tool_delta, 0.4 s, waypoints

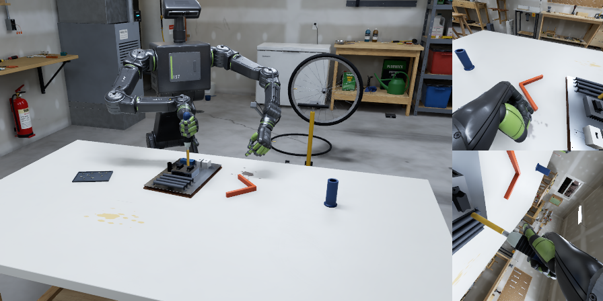R -179 507 1461, -45 27 -85, 89 8 -45, 0, tips 65 97 77, 21 31 75, 5 28 63, -11 28 61, -27 38 70. L 94 618 1561, -63 77 -8, -25 -10 96, 0, tips 21 -44 80, 17 -47 124, 6 -44 74, -10 -40 66, -22 -38 60. Base. Camera 1476, 0 36 93, 100 0 0

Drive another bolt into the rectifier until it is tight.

R491493498505502502501t499499502i500500495m500502496r500502497l500501498 L500500500t500500500i500500500m500500501r500500500l500500500 B500500500
